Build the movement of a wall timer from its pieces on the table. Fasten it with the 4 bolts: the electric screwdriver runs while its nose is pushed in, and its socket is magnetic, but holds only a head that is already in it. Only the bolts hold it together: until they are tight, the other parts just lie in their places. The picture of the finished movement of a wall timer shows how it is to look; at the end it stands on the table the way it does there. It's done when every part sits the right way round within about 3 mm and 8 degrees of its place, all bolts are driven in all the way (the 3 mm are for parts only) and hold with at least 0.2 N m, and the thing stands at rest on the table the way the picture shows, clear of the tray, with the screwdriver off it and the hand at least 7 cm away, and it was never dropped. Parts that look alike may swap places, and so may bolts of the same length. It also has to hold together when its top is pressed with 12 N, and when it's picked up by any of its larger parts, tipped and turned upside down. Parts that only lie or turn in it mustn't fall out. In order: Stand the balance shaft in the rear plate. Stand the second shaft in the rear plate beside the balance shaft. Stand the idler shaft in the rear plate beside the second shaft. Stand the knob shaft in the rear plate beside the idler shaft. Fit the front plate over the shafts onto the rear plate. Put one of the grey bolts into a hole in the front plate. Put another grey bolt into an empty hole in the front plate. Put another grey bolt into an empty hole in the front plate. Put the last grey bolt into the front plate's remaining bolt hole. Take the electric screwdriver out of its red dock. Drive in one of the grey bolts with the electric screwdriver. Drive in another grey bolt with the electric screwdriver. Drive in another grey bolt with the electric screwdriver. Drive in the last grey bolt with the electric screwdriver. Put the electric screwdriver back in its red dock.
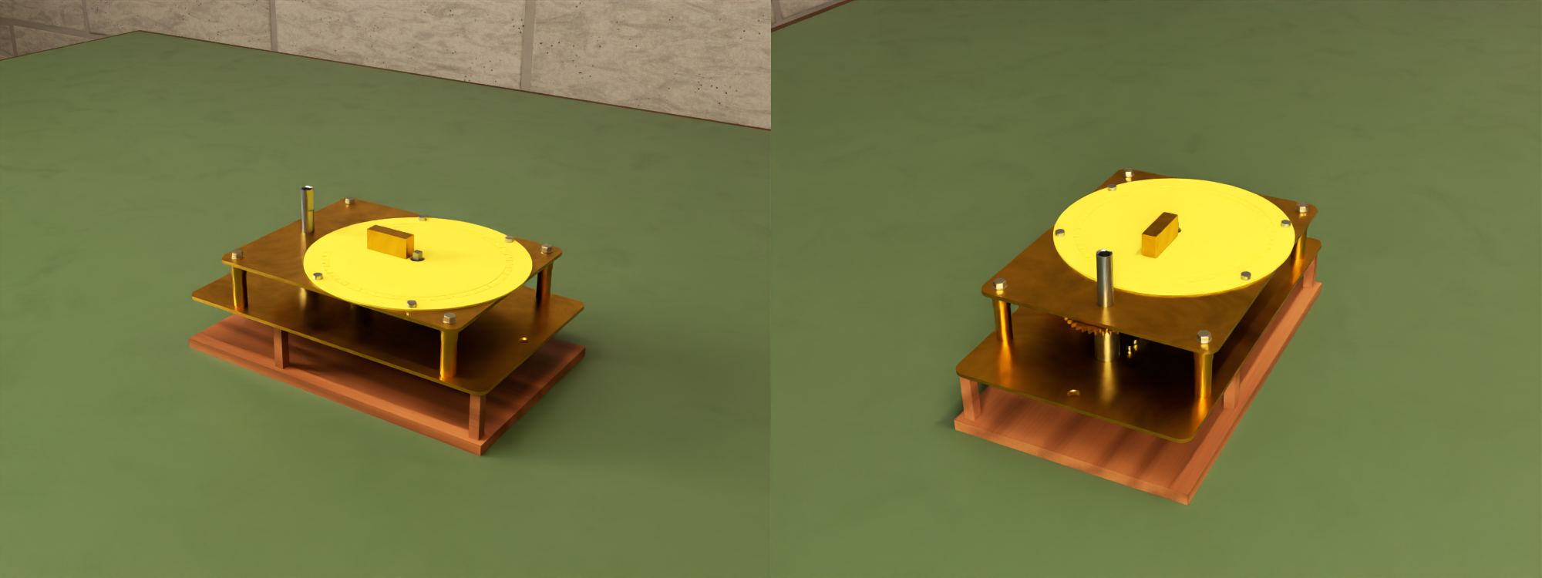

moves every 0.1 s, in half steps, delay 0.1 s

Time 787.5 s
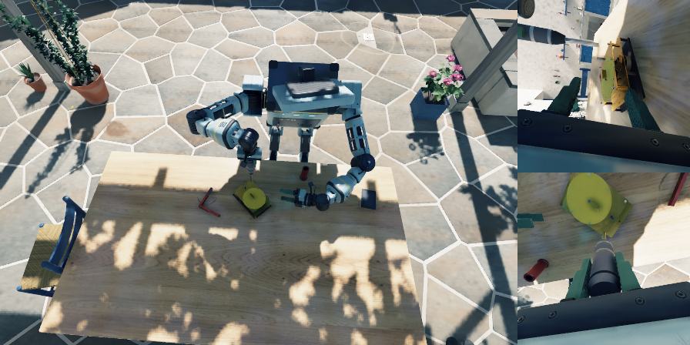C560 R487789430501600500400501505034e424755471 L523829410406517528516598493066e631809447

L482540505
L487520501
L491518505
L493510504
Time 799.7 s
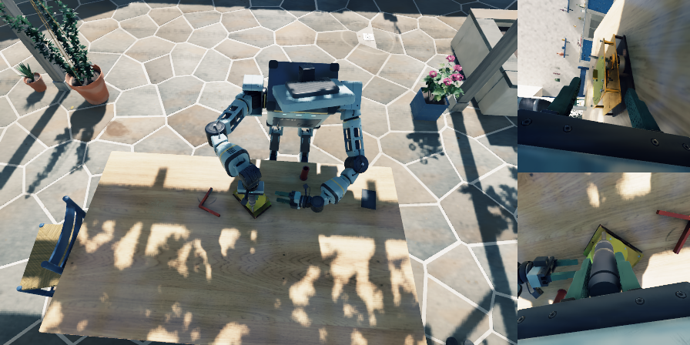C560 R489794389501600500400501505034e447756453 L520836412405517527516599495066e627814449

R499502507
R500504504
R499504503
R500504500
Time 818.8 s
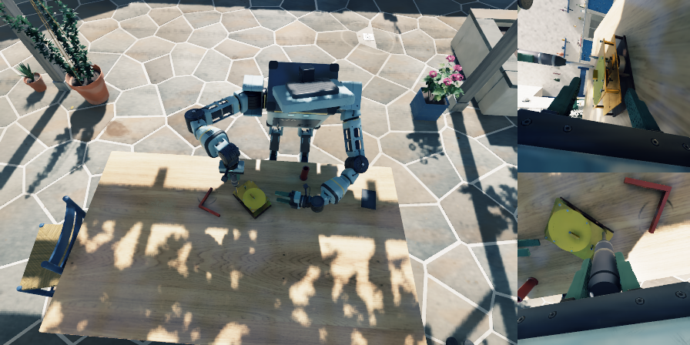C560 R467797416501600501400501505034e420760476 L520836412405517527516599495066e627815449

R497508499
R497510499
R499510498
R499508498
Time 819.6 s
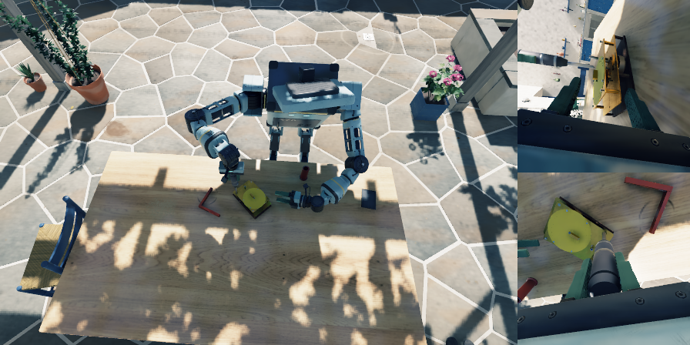C560 R466798416502600501400502505034e420760476 L520836412405517527516599495066e627815449

R497508499
R497510499
hold
R498510501
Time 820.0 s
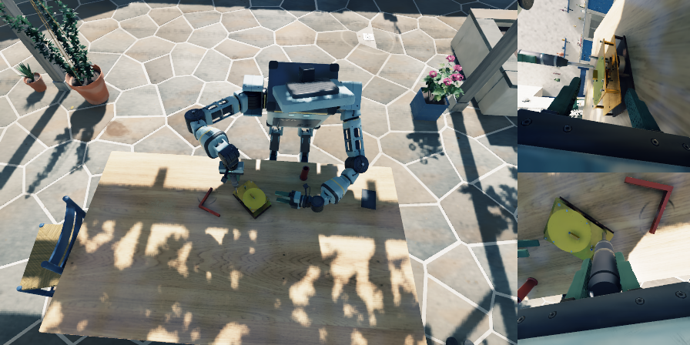C560 R466798416502600501400502505034e420760476 L520836412405517527516599495066e627815449

hold
hold
hold
R499508498
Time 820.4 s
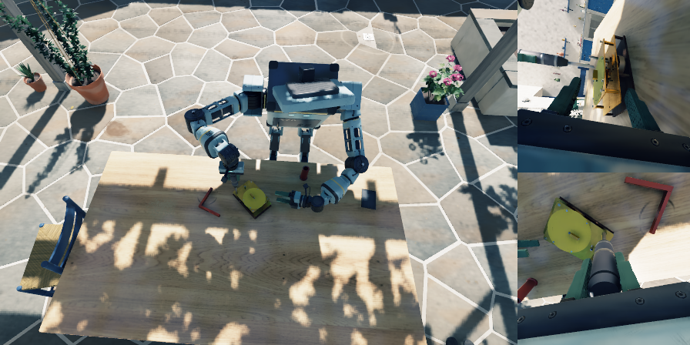C560 R466798416502600500400502505034e420760476 L520836412405517527516599495066e627815449

hold
R499510498
hold
hold
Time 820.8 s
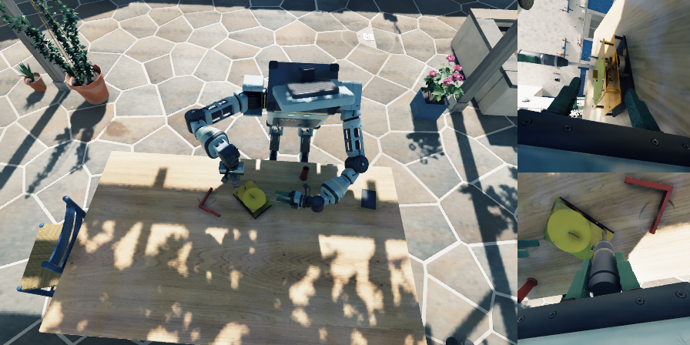C560 R466798416502600501400502505034e420760476 L520836412405517527516599495066e627815449

hold
hold
hold
hold
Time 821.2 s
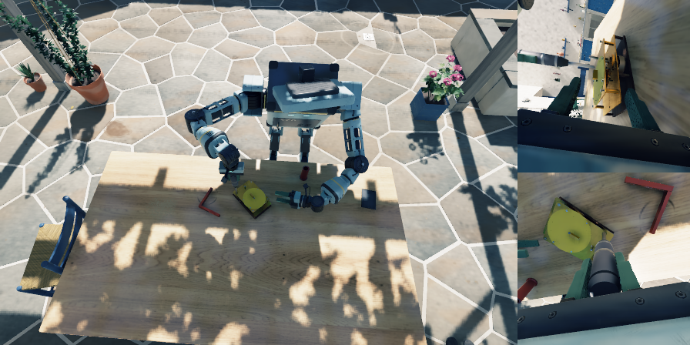C560 R466798416502600501400502505034e420760476 L520836412405517527516599495066e627815449

hold
R499510498
hold
R497510499
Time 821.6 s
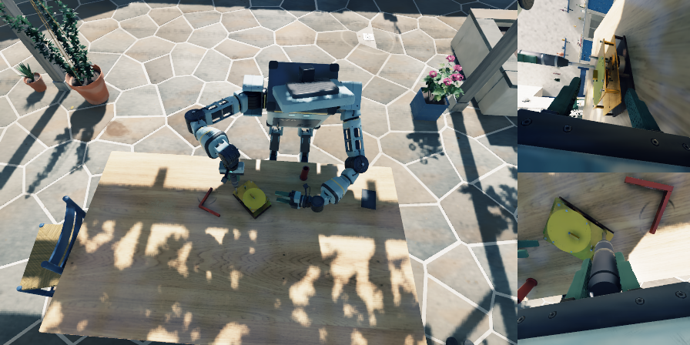C560 R467798416501600501400501505034e420760475 L520836412405517527516599495066e627815449

hold
hold
hold
hold
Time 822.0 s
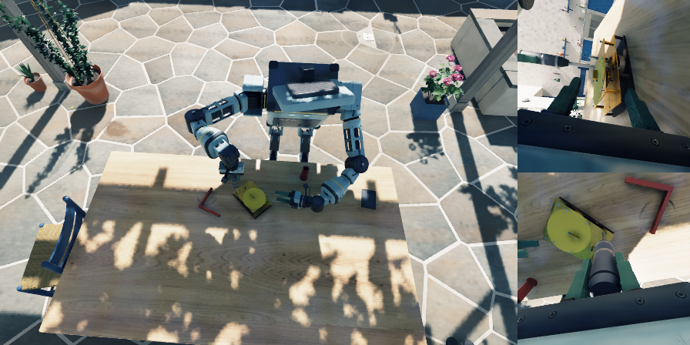C560 R466798416502600501400502505034e420761476 L520836412405517527516599495066e627815449

hold
hold
hold
R499510498
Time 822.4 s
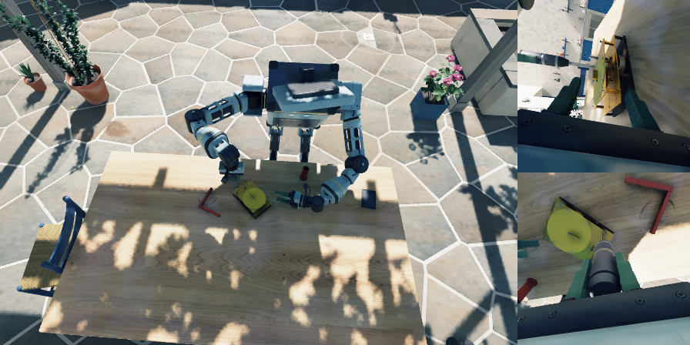C560 R466799416502600501400502505034e420761476 L520836412405517527516599495066e627815449

hold
R497510499
R497510499
hold
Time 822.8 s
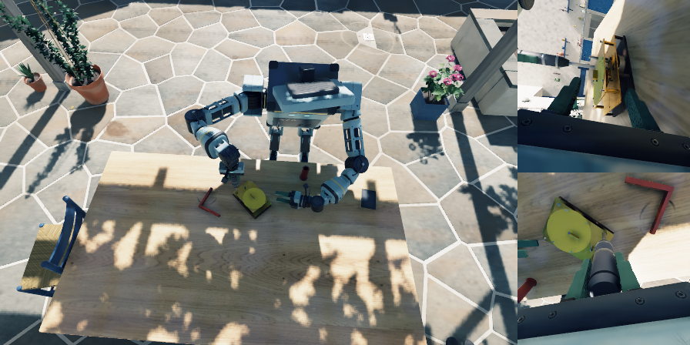C560 R466799416502600501400502505034e420761476 L520836412405517527516599495066e627815449

hold
hold
hold
hold
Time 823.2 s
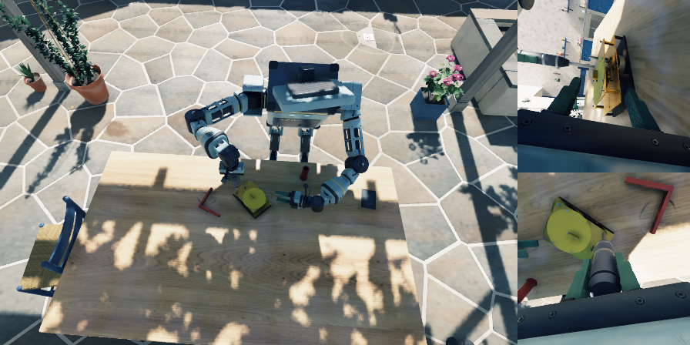C560 R466799416502600501400502505034e420761476 L520836412405517527516599495066e627815449

hold
hold
hold
hold
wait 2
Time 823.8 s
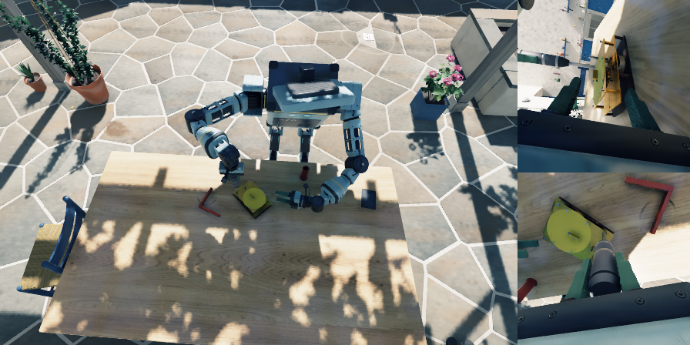C560 R466799416502600501400502505034e420761476 L520836412405517527516599495066e627815449

hold
hold
hold
hold
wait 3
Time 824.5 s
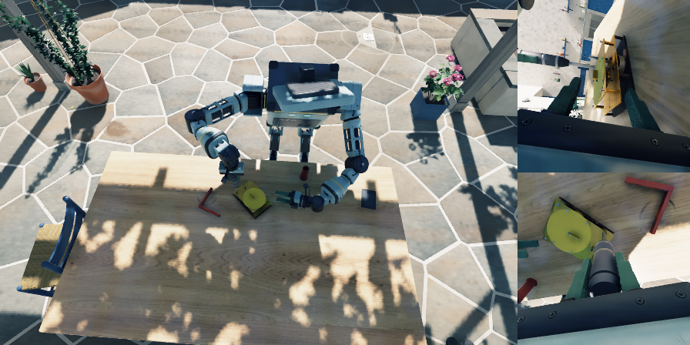C560 R466799416502600501400502505034e420761476 L520836412405517527516599495066e627815449

hold
hold
hold
hold
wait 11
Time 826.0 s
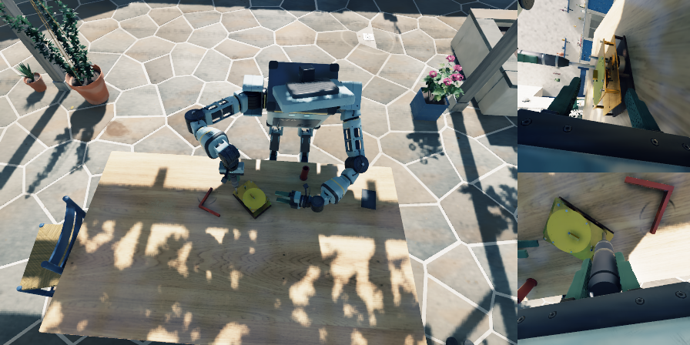C560 R466799416502600501400502505034e420761476 L520836412405517527516599495066e627815449

hold
hold
hold
hold
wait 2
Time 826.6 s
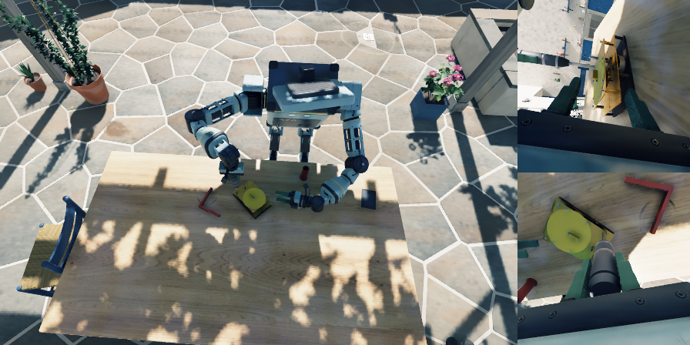C560 R466799416502600501400502505034e420761476 L520836412405517527516599495066e627815449

hold
hold
hold
hold
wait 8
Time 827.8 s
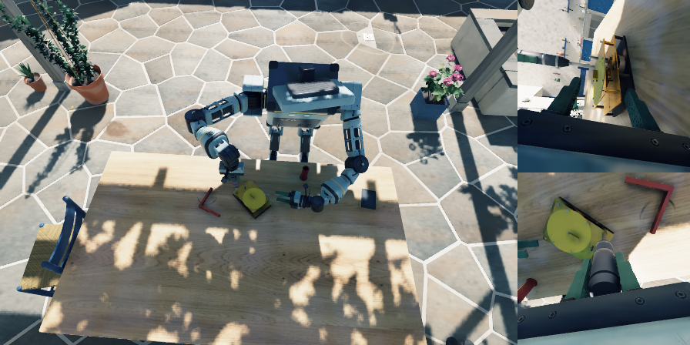C560 R466799416502600501400502505034e420761476 L520836412405517527516599495066e627815449

R499506498
R499504498
R497500499
R497498499
R497496499
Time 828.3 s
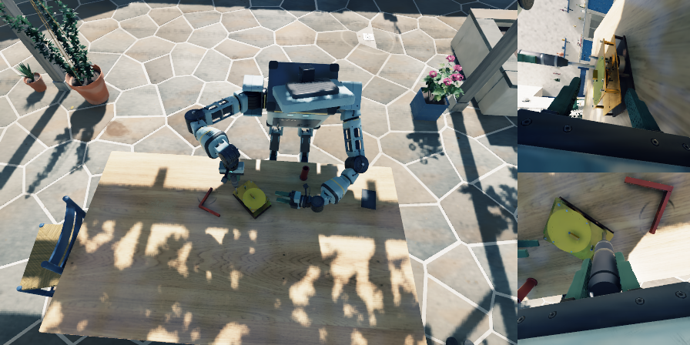C560 R466798416502600501400502505034e420760476 L520836412405517527516599495066e627815449

R499490498
R500482500
R505472504
R513468511
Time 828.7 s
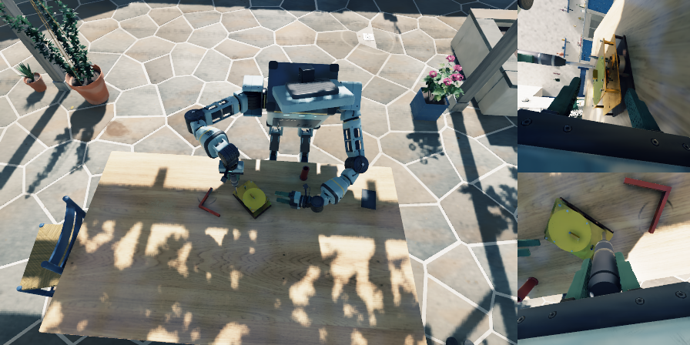C560 R467795416501600501400501506034e420759475 L520836412405517527516599495066e627815449

R527466519
R542464529
R550474536
R554486538e508484493
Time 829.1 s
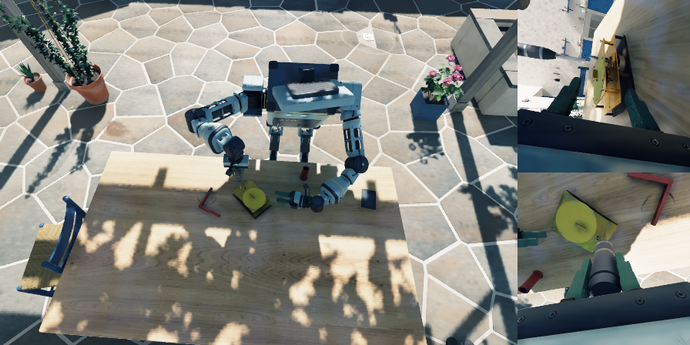C560 R474788422501600500400501505034e422756474 L520836412405517527516599495066e627815449

R551498538
R547506533
R535518526
R526520517
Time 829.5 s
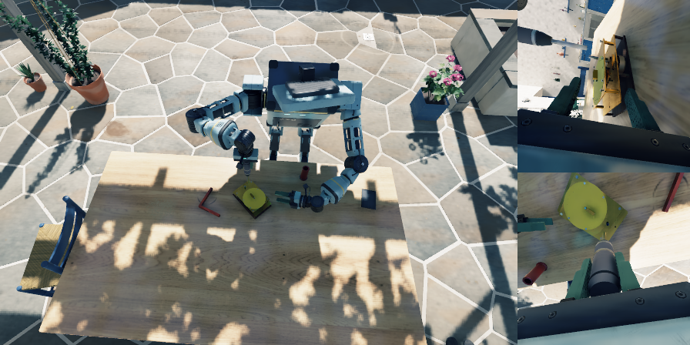C560 R484790429501600501400501505034e423756472 L520836412405517527516599495066e627814449

R514518513
R506512506
R501506502
hold
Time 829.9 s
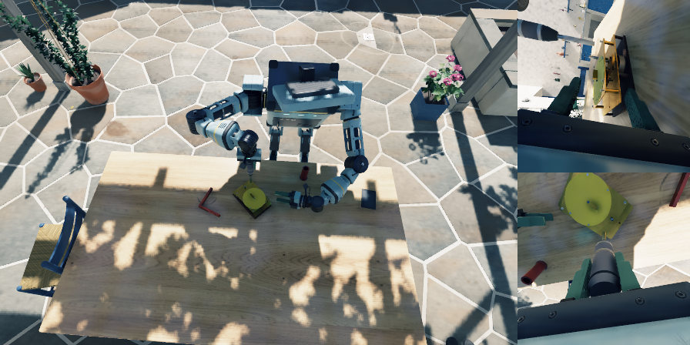C560 R486793430501600501400501505034e423757472 L520836412405517527516599495066e627814449

hold
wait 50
R500500504
R500502509
R501504511
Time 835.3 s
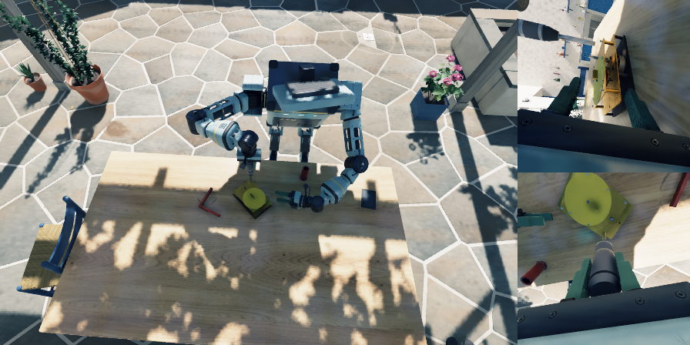C560 R486794431501600501400501505034e423757473 L520836412405517527516599495066e627814449

R500502509
R499502507
R498502505
R499504503
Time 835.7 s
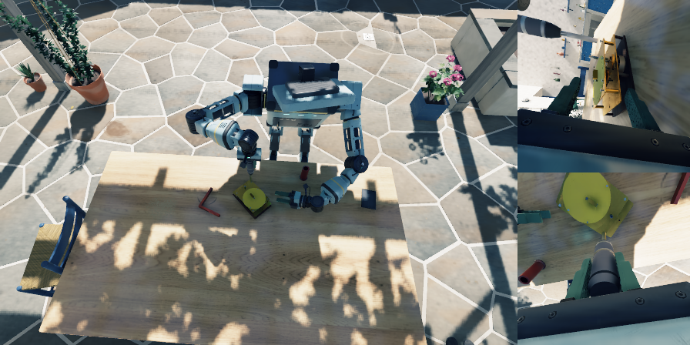C560 R486795433501600501400501505034e422758473 L520836412405517527516599495066e627814449

R500504500
R500504500
R498502501
R498502501
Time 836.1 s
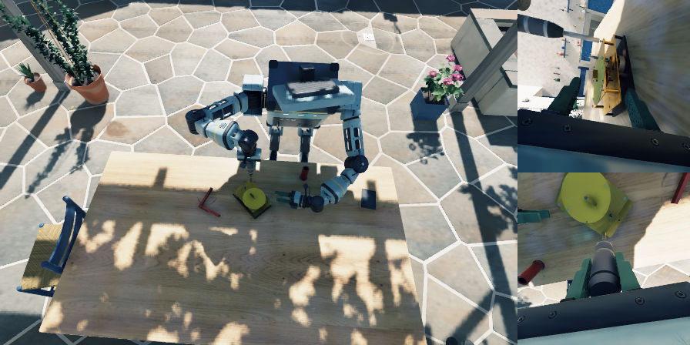C560 R486796433501600501400501505034e422758474 L520836412405517527516599495066e627814449

R501502502
R503504501
R502506499
R500506500500500500500
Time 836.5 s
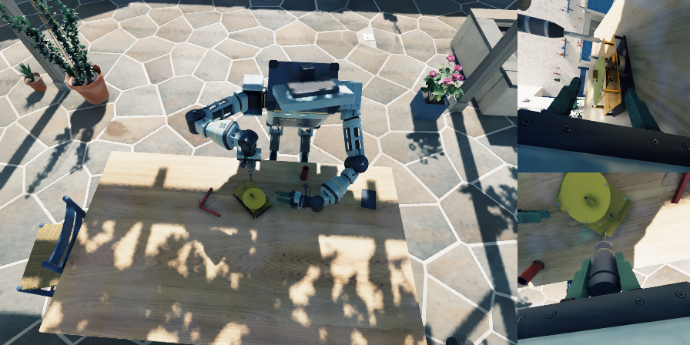C560 R486796433501600500400501505034e422758473 L520836412405517527516599495066e627814449

R500508500
hold
R500508500
R500508500
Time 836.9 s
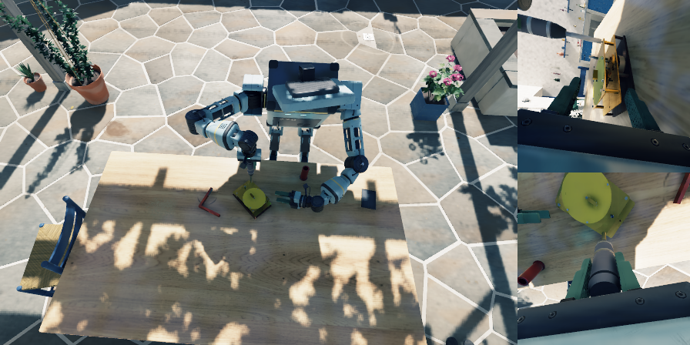C560 R486797433501600500400501506034e422759474 L520836412405517527516599495066e627814449

R500508500
R500508500
R500510500
hold
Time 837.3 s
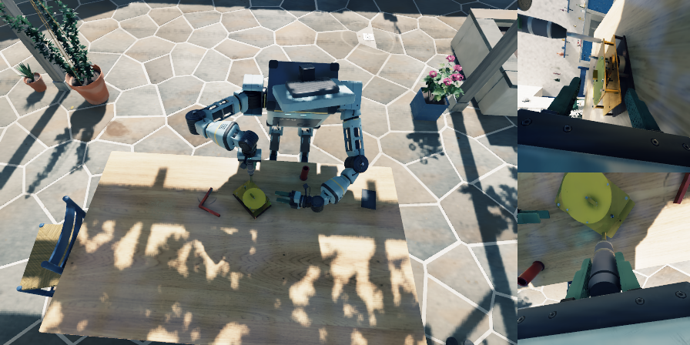C560 R486798433501600500400501506034e422759473 L520836412405517527516599495066e627814449

R499508498
hold
hold
hold
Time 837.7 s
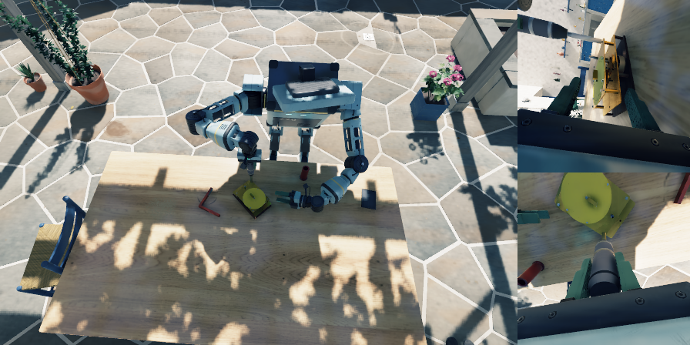C560 R486798433501600501400501505034e422759473 L520836412405517527516599495066e627814449

R498508501
hold
hold
hold
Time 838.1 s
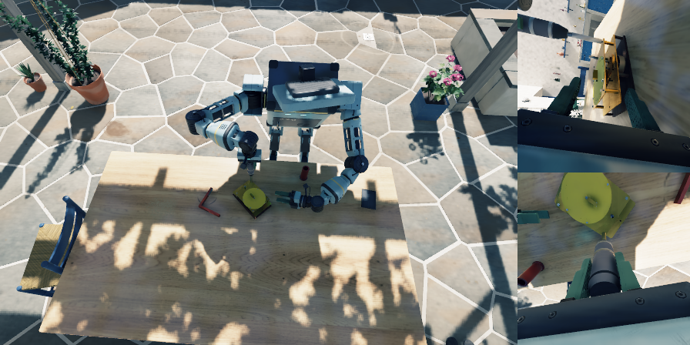C560 R486798433501600500400501506034e422759474 L520836412405517527516599495066e627814449

hold
hold
hold
hold
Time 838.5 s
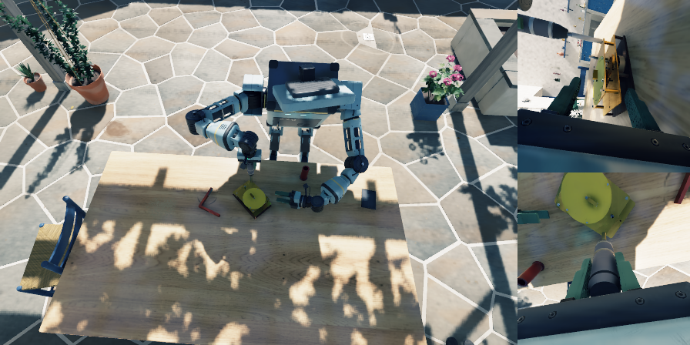C560 R486798433501600500400501506034e422759474 L520836412405517527516599495066e627814449

hold
R500508500
hold
R498508501
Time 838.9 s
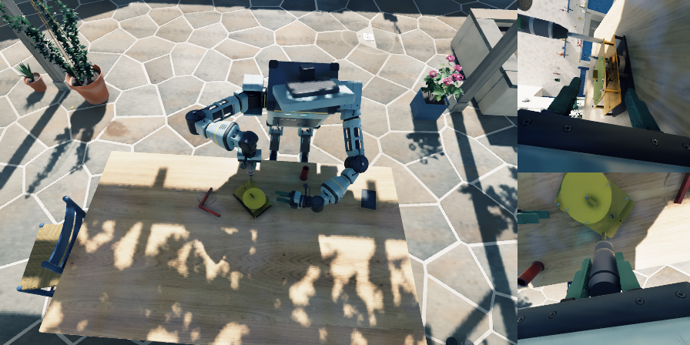C560 R486798433501600500400501506034e422759473 L520836412405517527516599495066e627814449

R498508501
hold
R500508500
hold
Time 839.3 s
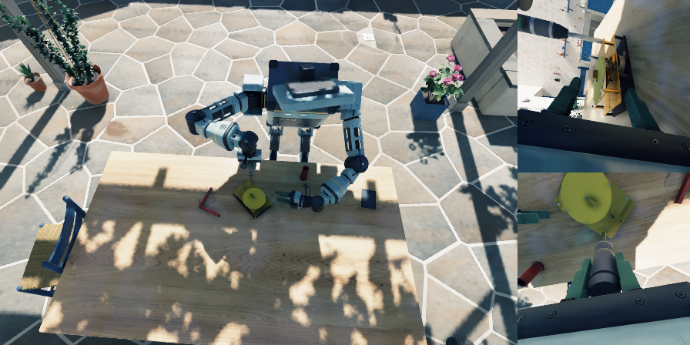C560 R486798433501600500400501506034e421759474 L520836412405517527516599495066e627814449

R501508502
hold
hold
R498510501
